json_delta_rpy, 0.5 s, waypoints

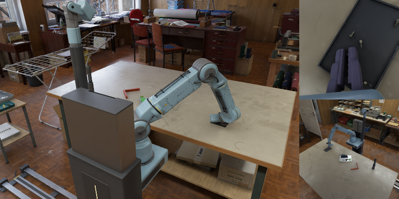R 588 -243 777, 63 45 -64, 58 -81 0, 6. Base. Camera -696 -570 1543, 75 49 -44, 54 -84 -2

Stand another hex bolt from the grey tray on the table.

{"arm": {"position": {"x": -0.6, "y": 2.9, "z": 4.6}, "rotation": {"roll": -0.4, "pitch": 0.7, "yaw": 0.5}, "grip": 0.00}}
